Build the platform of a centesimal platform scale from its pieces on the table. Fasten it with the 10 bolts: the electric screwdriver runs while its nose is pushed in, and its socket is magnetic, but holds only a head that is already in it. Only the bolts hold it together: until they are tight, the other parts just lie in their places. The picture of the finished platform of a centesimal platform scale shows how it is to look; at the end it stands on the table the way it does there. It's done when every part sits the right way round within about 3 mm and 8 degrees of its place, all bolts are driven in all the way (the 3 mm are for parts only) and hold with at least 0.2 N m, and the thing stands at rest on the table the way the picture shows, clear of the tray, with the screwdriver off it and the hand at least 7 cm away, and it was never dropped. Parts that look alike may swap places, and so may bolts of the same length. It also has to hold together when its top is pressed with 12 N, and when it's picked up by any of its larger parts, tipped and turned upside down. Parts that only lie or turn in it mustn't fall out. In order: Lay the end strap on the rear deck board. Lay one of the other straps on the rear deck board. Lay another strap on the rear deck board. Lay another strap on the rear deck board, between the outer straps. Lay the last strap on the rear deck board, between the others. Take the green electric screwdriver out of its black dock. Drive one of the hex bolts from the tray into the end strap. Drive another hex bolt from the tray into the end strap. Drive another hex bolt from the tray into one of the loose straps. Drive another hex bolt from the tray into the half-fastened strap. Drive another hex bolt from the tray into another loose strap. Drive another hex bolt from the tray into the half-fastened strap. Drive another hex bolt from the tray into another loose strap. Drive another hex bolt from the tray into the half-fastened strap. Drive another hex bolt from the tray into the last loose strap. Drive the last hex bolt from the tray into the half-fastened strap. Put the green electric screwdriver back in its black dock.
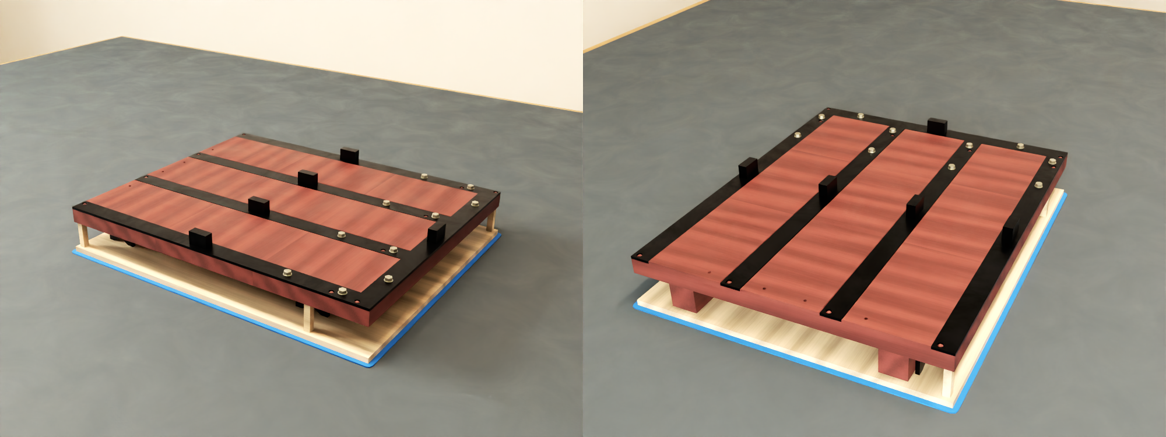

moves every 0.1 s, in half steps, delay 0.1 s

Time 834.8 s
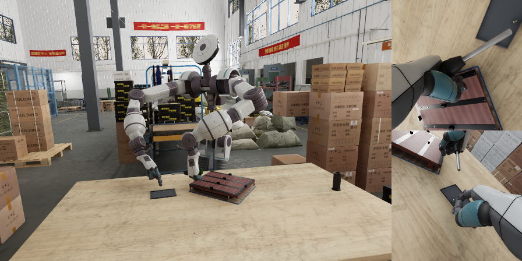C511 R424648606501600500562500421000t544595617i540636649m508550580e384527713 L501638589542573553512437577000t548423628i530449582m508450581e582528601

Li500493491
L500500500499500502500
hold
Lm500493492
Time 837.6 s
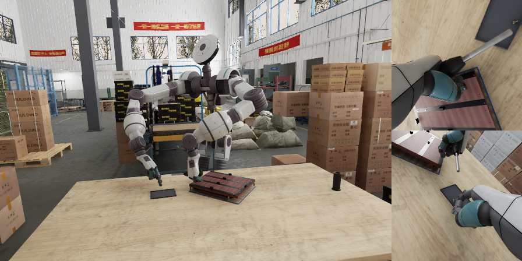C511 R424648606501600500562500421000t544595617i540636649m508550580e384527713 L501639589541574553512438577000t548423628i529449581m507450581e582528601

Li501493491
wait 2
Lm501493492
L500496500
L498486501500496500500
L495478505502492499500
L487480514508478498500
L479490522514464496500
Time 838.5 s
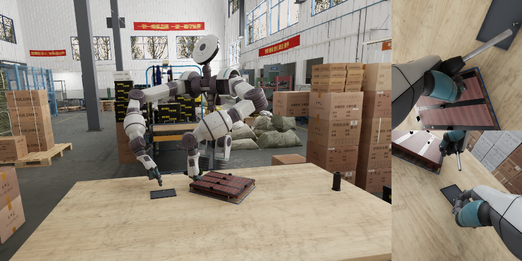C511 R424648606501600500562500421000t544595617i540636649m508550580e384527713 L500637589540573555510437577000t548423628i529449582m508450581e583528601

R496498499 L470494528519454495500e475512498
R491492496 L464494528521448494500i502493491
R484486494 L456492528523446492500
R480484495 L454492529522446490500
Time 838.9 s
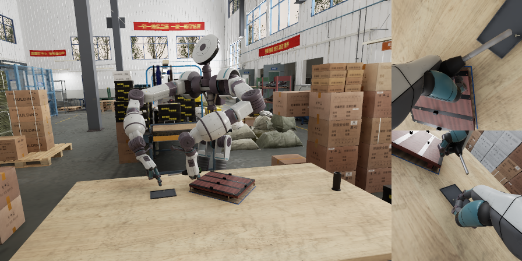C511 R423647606501600500562500421000t544595617i540636649m508550580e384526713 L494635596522564574484428567000t548423628i530449582m508450581e579530601

R476482494 L449492528524446490500m500493491
R475480492 L446488524524446488500i501493491
R473478493 L448488524525448485500
R471480493 L448488522525450485500m499493492
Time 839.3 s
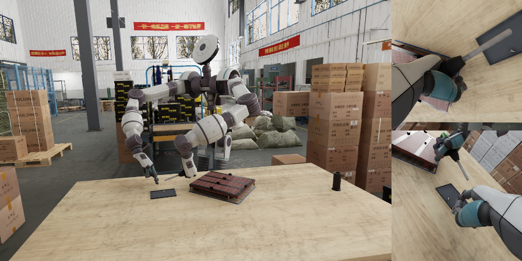C511 R419644604501600500562499421000t544595617i540636649m508550580e383526714 L482633602494548587455421541000t548423628i530449581m508450580e572536602

R469478492 L445486519527450485500
R468476490 L442486517527452485500e468520504
R466478488 L441484513528452482500
R464480489 L441482511530454482500
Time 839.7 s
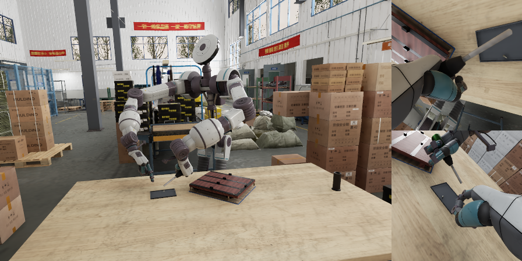C511 R412639602501600500562500421000t544595617i540636649m508550580e382525715 L469630607466533588437422505000t548423628i530449581m507450580e566541603

R465480486 L441480505532454481500
R465480486 L438478502535456483500
R463480487 L440476499537458482500
R462484489 L438476500539460482500i500493491
